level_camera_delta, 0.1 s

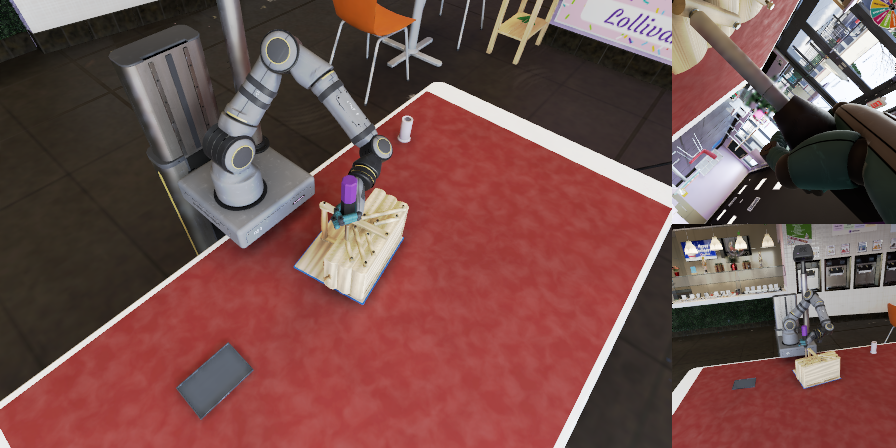R -9 685 545, -88 12 -46, 47 9 -88, 0, tips 31 55 85, 16 29 61, 4 28 61. Base. Camera 946, 1 79 61, 100 -1 0

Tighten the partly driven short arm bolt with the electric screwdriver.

R500504500500500500500t498506497i502508481m501509486 B500500500
